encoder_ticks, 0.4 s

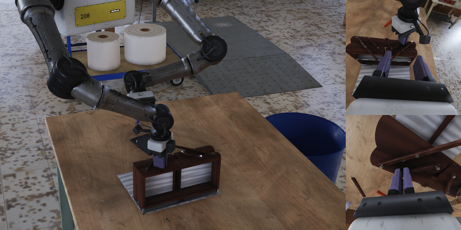R joints 63 11 -104 70 69 -65 38, 508 -23 181, 0 0 -100, -49 87 0, 6. L joints 50 24 -120 119 -34 -91 -74, 351 25 274, 90 -26 -36, -27 -96 0, 54. Torso joints 583. Base. Camera 1778 -906 1174, -71 52 -46, 58 81 2
2765,2173,866,2844,2839,1310,2479,6,2618,2318,687,3401,1662,1011,1203,54,583,0,0,2048

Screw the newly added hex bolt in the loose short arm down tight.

2720,2183,944,2844,2783,1272,3088,0,2618,2318,687,3399,1661,1012,1204,54,584,0,0,2048
